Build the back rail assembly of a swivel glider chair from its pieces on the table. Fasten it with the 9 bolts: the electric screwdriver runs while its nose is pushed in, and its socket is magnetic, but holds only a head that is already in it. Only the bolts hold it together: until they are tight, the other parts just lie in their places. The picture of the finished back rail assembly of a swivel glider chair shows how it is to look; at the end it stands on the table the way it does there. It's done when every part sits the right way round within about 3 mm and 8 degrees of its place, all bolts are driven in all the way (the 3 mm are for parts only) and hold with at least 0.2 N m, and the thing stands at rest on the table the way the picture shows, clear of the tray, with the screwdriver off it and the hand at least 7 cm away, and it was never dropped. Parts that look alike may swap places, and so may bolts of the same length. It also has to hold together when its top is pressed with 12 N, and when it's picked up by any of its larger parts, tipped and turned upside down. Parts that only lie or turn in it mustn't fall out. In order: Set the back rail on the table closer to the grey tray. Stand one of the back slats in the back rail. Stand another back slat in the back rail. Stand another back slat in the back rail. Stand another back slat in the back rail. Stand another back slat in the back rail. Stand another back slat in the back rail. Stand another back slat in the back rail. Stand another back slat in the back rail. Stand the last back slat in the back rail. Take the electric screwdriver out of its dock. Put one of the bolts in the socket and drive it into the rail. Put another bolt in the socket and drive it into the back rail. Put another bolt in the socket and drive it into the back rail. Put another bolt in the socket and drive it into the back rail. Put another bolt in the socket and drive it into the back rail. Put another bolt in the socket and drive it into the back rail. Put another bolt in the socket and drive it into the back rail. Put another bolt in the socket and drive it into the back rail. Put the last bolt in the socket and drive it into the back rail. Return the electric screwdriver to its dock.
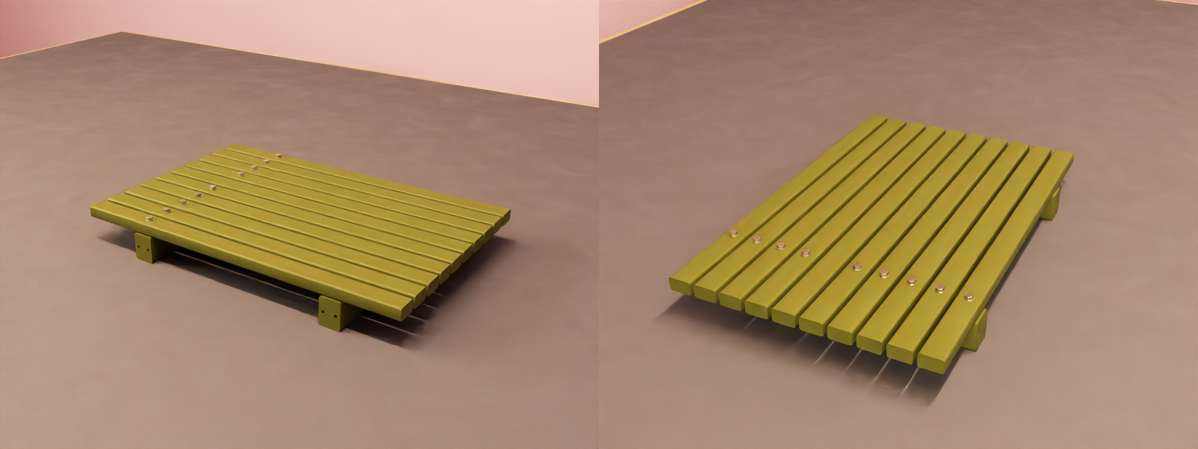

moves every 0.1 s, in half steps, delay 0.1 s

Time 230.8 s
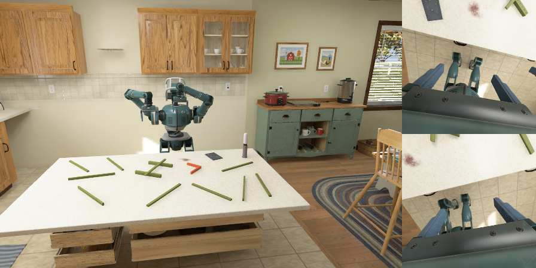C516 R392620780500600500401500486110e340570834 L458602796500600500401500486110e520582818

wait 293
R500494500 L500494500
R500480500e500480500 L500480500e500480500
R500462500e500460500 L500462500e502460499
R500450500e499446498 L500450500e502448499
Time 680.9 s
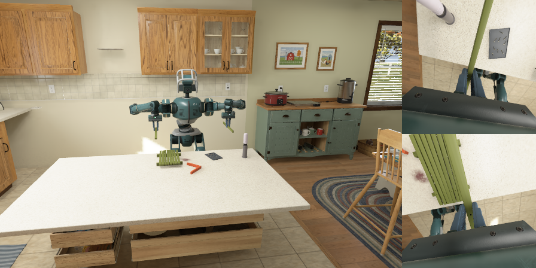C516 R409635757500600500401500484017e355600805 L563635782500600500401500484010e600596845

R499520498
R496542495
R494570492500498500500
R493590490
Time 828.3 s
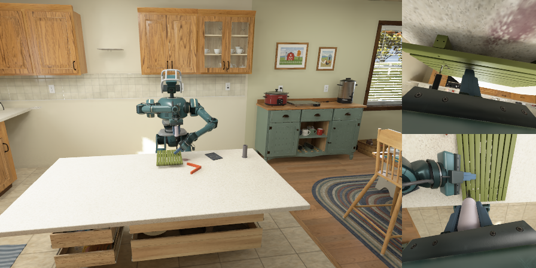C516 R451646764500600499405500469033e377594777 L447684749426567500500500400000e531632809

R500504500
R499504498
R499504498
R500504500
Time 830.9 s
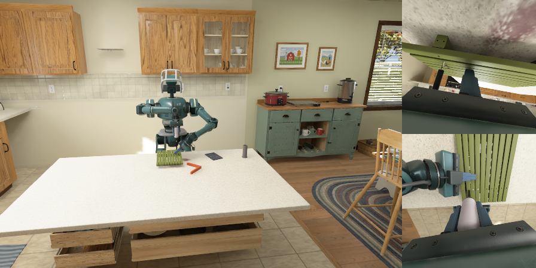C516 R451648763500600500405500469033e377595777 L447684749426567500500500400000e531632809

hold
hold
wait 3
R500500500
hold
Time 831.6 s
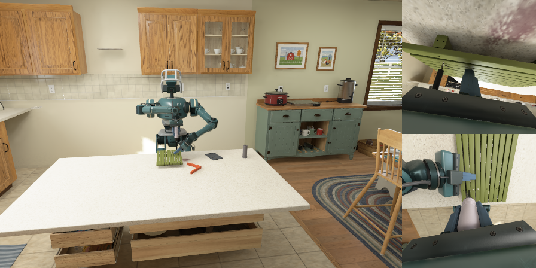C516 R451648763500600500405500469033e377595777 L447684749426567500500500400000e531632809

R502502499
R503502501
R503504501
R503504501
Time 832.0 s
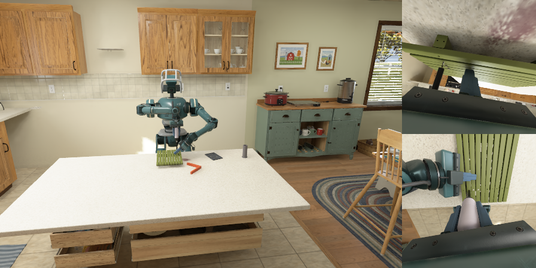C516 R451649763500600500405500469033e377596777 L447684749426567500500500400000e531632809

hold
R501502502
R500502500
R500502500
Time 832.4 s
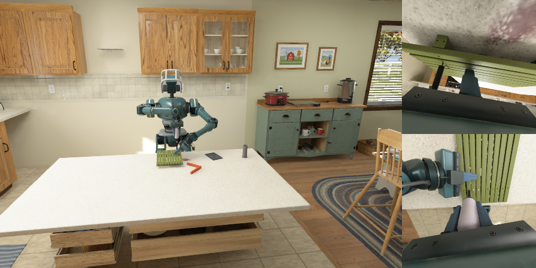C516 R452650763500600500405499469033e378596777 L447684749426567500500500400000e531632809

R500502500
R500504500
R500498500
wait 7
R502500499
hold
R503500501
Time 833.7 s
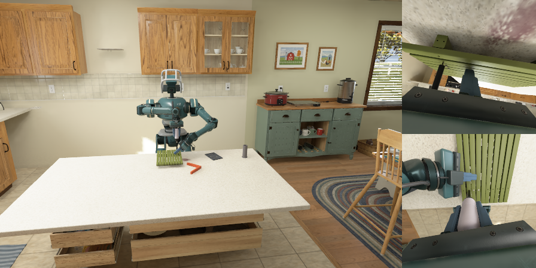C516 R452650763499600500405499469033e378596777 L447684749426567500500500400000e531632809

R502500504
R498500505
R495500502
R493498499
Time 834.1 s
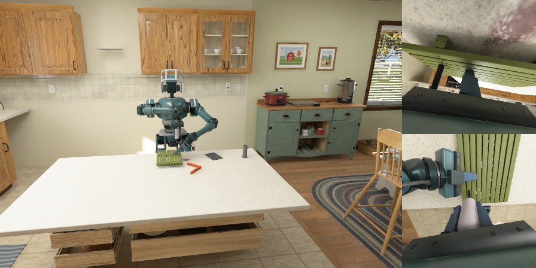C516 R452650764500600499405500469033e377596777 L447684749426567500500500400000e531632809

R497498497
hold
hold
R500500500
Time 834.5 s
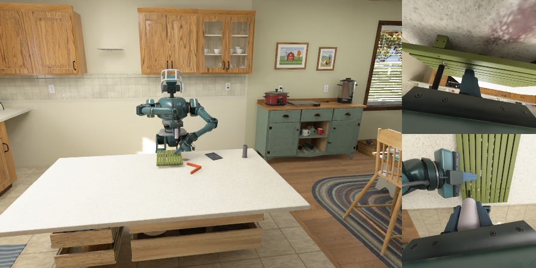C516 R451650764500600500405500469033e377596777 L447684749426567500500500400000e531632809

R501500502
hold
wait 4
R500500500
R500504500
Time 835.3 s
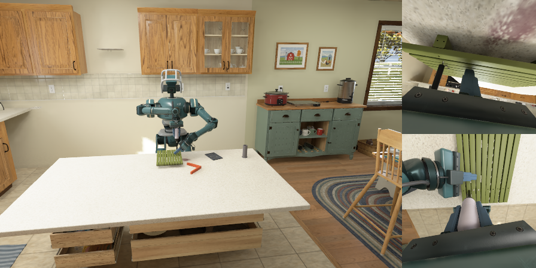C516 R451650764500600499405500469033e377596777 L447684749426567500500500400000e531632809

R500508500
hold
R497508499
hold
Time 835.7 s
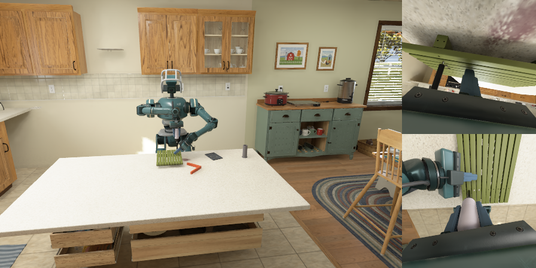C516 R452650764500600499405500469033e377597777 L447684749426567500500500400000e531632809

R498508501
R498510501
hold
hold
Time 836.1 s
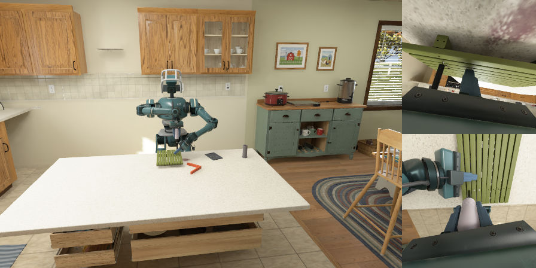C516 R452651764500600499405500469033e377597777 L447684749426567500500500400000e531632809

hold
R497510499
hold
hold
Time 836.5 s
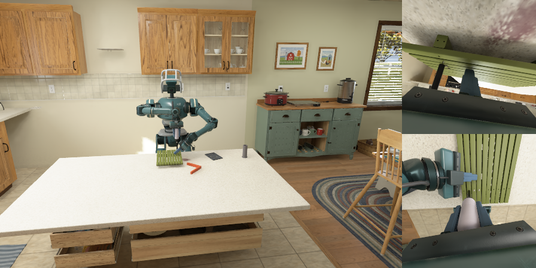C516 R452651764500600499405500469033e377597777 L447684749426567500500500400000e531632809

hold
R498510501
hold
hold
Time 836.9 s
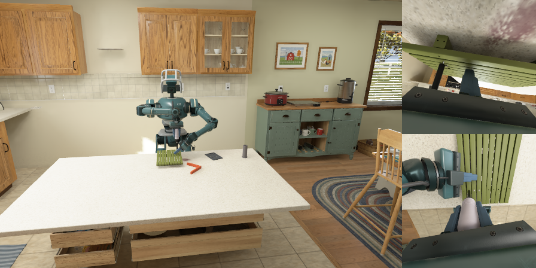C516 R452651764500600499405500469033e377597777 L447684749426567500500500400000e531632809

hold
hold
hold
hold
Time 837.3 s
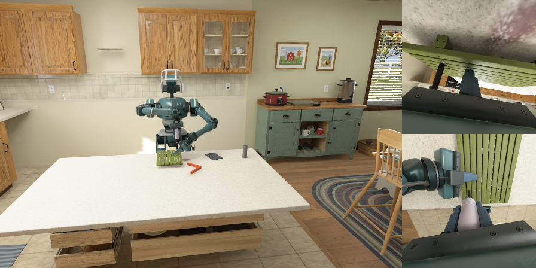C516 R452651764500600499405500469033e377597777 L447684749426567500500500400000e531632809

hold
Re500532496
R498510501
hold
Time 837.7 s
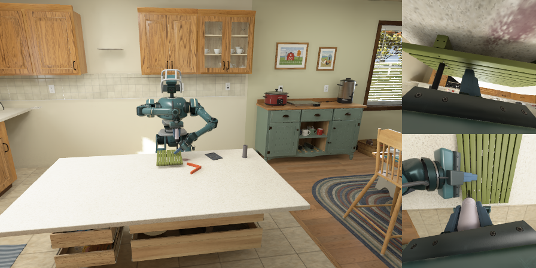C516 R452651764500600499405500469033e377600776 L447683749426567500500500400000e530631809

R497510499
R497510499
hold
hold
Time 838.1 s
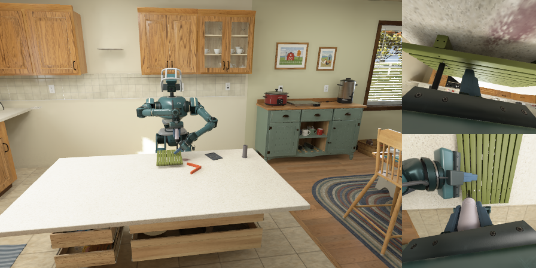C516 R452652764500600499405500469033e377601776 L447684749426567500500500400000e530631809

hold
hold
hold
hold
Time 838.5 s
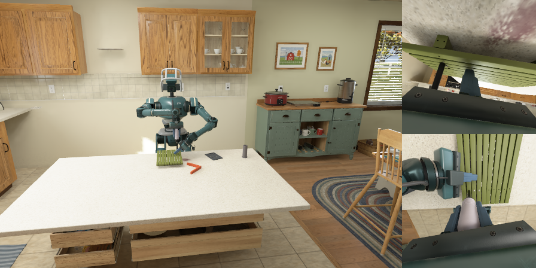C516 R452652764500600499405500469033e377601776 L447684749426567500500500400000e530631809

R498510501
hold
hold
hold
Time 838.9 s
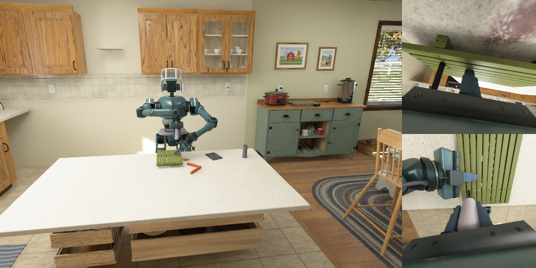C516 R452652764500600499405500469033e377601776 L447684749426567500500500400000e530631809

hold
R497510499
hold
hold
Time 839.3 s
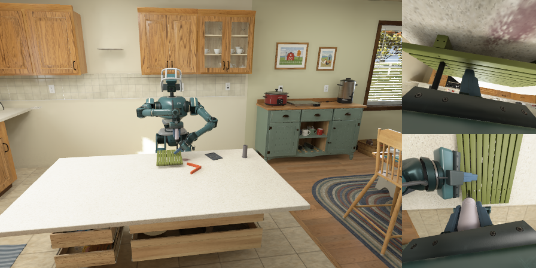C516 R452652764500600499405500469033e377601776 L447684749426567500500500400000e530631809

R498510501
hold
hold
hold
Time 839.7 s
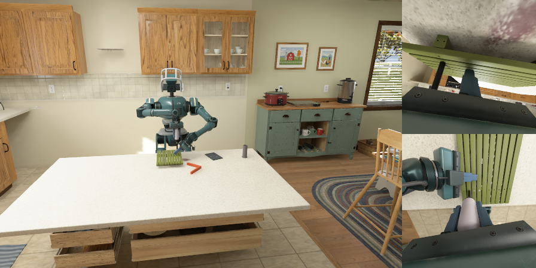C516 R452652764500600499405500469033e377601776 L447684749426567500500500400000e530631809

R498510501
hold
hold
R497510499
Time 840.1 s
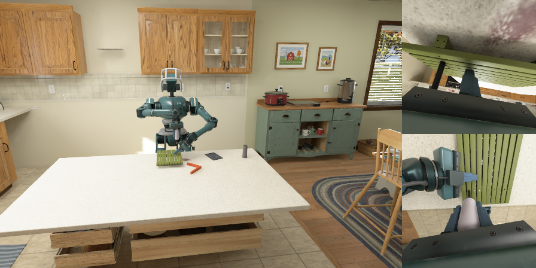C516 R452652764500600499405500469033e377601776 L447684749426567500500500400000e530631809

hold
hold
R498510501
hold
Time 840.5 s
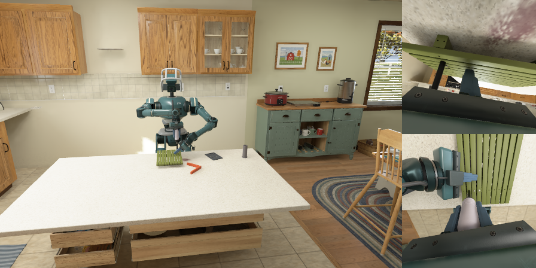C516 R452652764500600499405500468033e377601776 L447684749426567500500500400000e530631809

hold
hold
hold
hold
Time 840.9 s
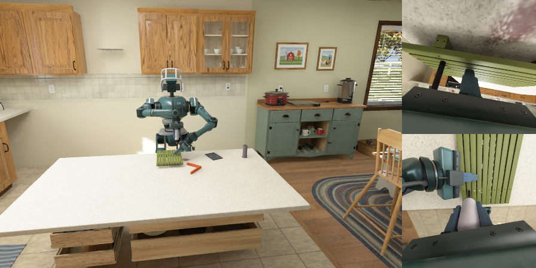C516 R452652764500600499405500469033e377601776 L447684749426567500500500400000e530631809

hold
hold
hold
Re500520500
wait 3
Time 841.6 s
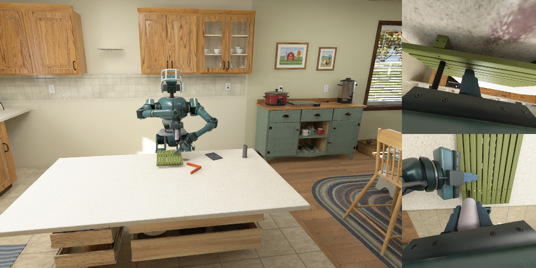C516 R452652764500600499405500469033e377603776 L447683749426567500500500400000e531632809

hold
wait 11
R498506501 L499502498
R499498503 L498502496
R499492503
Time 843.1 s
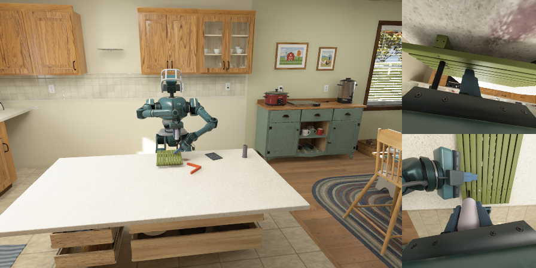C516 R452652764500600499405500469033e377603776 L447684749426567500500500400000e530632809

R499486503
R498480501
R500476500
R501486497 L500490500
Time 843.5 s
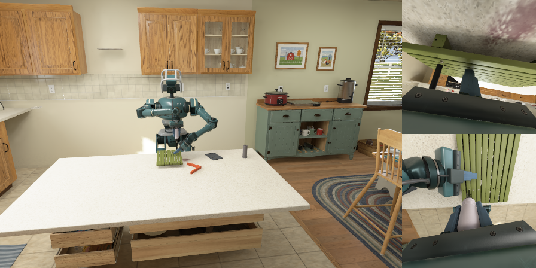C516 R452649764500600500405499469033e378601776 L447684749426567500500500400000e530632809

L501476502502500499514
R500498500 L519464507511490495511
L542460516525476487500
R499492503 L568476524537460479500
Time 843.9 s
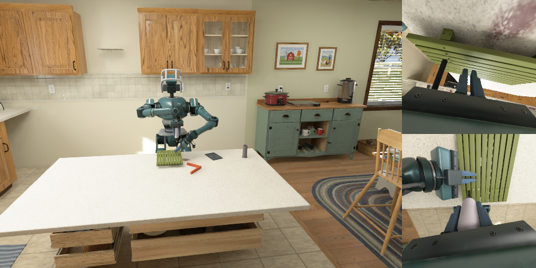C516 R452648764500600500405499469033e378601776 L451677751429570500509509401011e535626810

R499482503 L584496530544452476500
R498460505 L594506532545446473500
R497436508 L596506531545442473500
R497416508 L596506531540440473500
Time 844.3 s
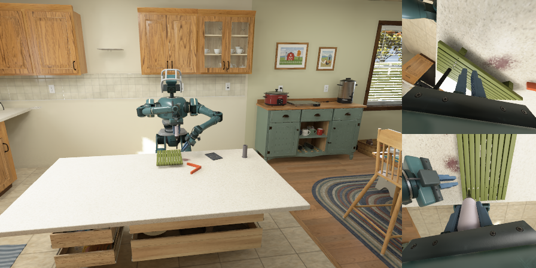C516 R451640765500600500405500469033e378597777 L470677757444583500549533419011e545616816

R501408506e505436511 L596506533538438472500
R502414505e505428515 L594506532533436472500
R500428504e502430519 L594506532531434472500
R497450503 L596504533529432471500e527466536
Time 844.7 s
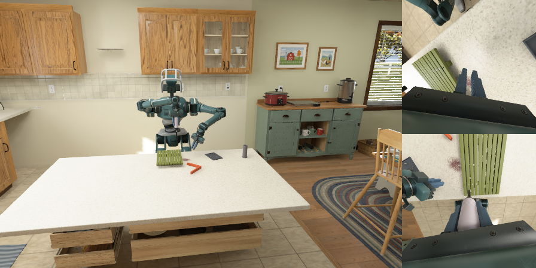C516 R451623766500600500405499469033e379584780 L490678764462592500585535460011e552609824

R497466503 L596502533524432471500
R499482503 L593506535521432473500
L590514538516430473500
L590510534512430473500
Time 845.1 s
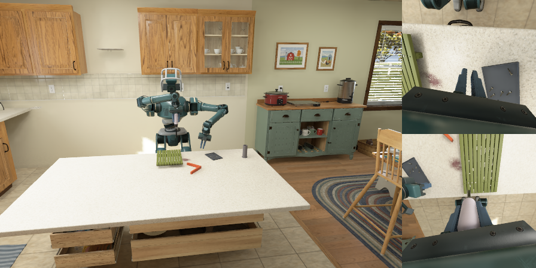C516 R451619766500600500405499469033e379580780 L513680772484599500597516519011e558604833

L588508530510430473500
L575514521507442477500
R500498500 L556526512503456483500
L534530507502476490500e500500500
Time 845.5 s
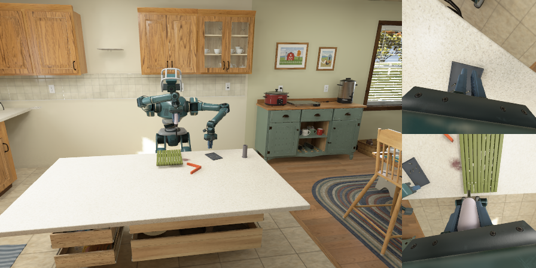C516 R451619766500600500405499469033e379580780 L526683776498600500585502552011e561604838

Re500502504 L516526501500490496500
L504514498e498502495
L500506500
hold
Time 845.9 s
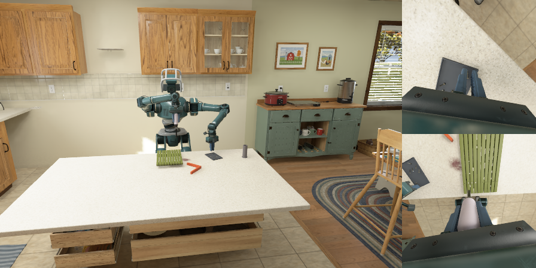C516 R451619766500600500405499469033e379579781 L528687776500600500583500556011e561604838

hold
hold
hold
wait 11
L505506496
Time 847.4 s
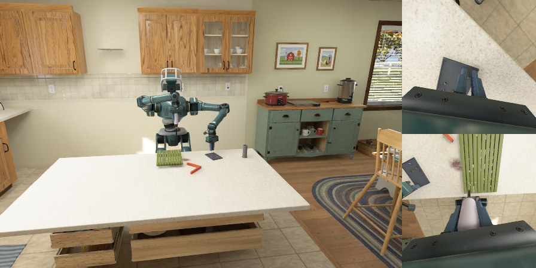C516 R451619766500600500405499469033e379579780 L528687776500600500583500556011e561604838

L509516487500502500500
L510524484
L508526490
L505524496
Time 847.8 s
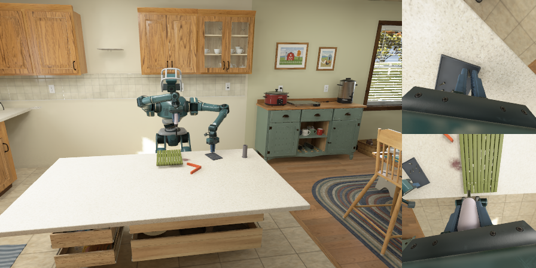C516 R451619766500600500405499469033e379579780 L530691774500600501583500555011e559606835

L502516499
L500510500
hold
hold
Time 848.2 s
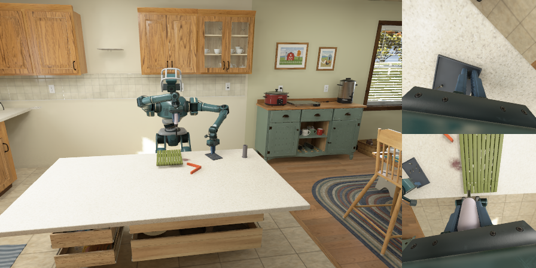C516 R451619766500600500405499469033e379579780 L530694773500600500583500555011e559607835

L500498500500500500489
hold
hold
L500500500
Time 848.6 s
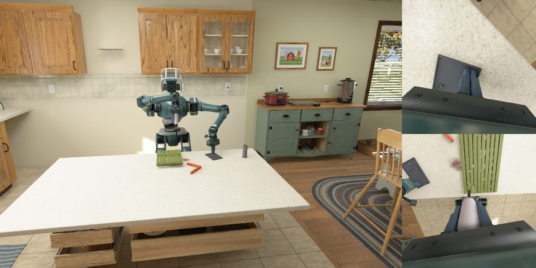C516 R451619766500600500405499469033e379579780 L530693773500600500583500555001e559606835

hold
hold
hold
hold
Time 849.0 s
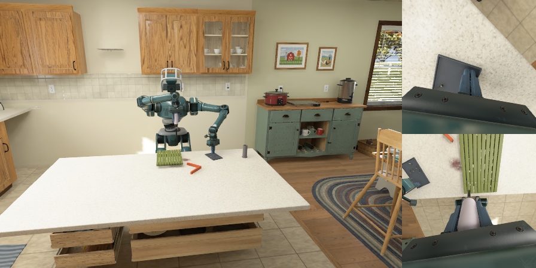C516 R451619766500600500405499469033e379579780 L530693773500600500583500555000e559606835

hold
hold
hold
hold
L500500500500500500514
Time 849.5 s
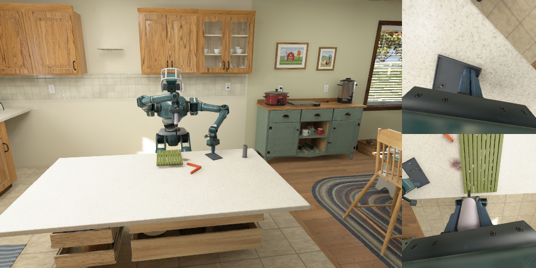C516 R451619766500600500405499469033e379579780 L530693773500600500583500555002e559606835

L500500500500500500509
hold
hold
hold
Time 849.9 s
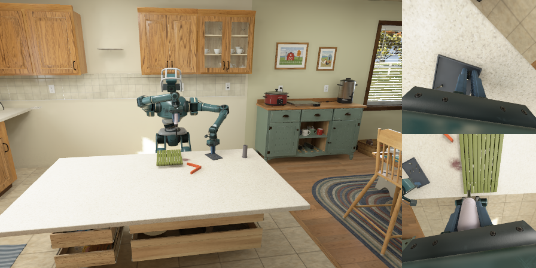C516 R451619766500600500405499469033e379579780 L530693773500600500583500555011e559607835

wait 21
L500494500
R500496500 L501484502
L496474506
R501496502 L491470513
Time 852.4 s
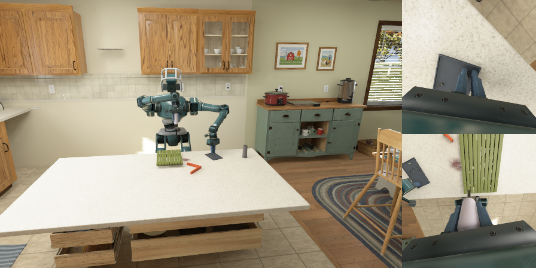C516 R451618766500600500405499469033e379579781 L530691774500600500583500555011e560605836

L491472513
L493480510
L496490506
hold
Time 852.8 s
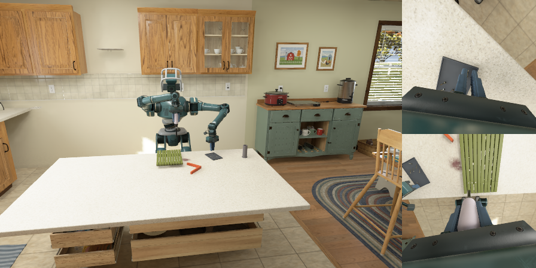C516 R451618766500600500405499469033e379579781 L528686776500600500583500555011e561604838

hold
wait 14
L503506497500504500500
L508516488500510500500
L510526484500512500500
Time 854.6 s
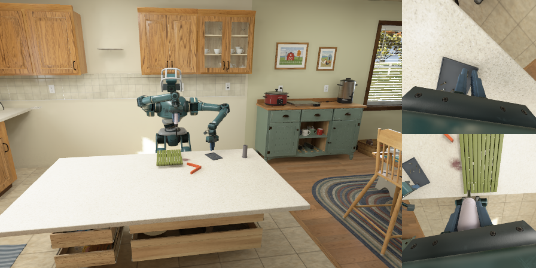C516 R451618766500600500405499469033e379579781 L529687775500600500585500553011e560605837

L508530490500510500500
L504526494499506498500
L501518497
L500512500500502500500
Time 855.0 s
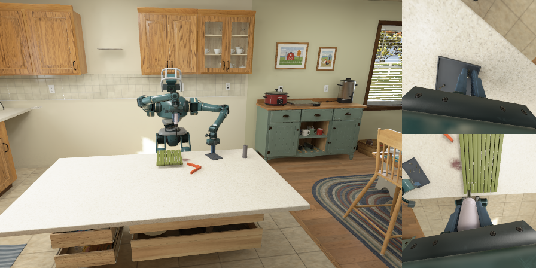C516 R451618766500600500405499469033e379579781 L530693773500600500588499548011e559607835

hold
hold
hold
L500500500500500500489
hold
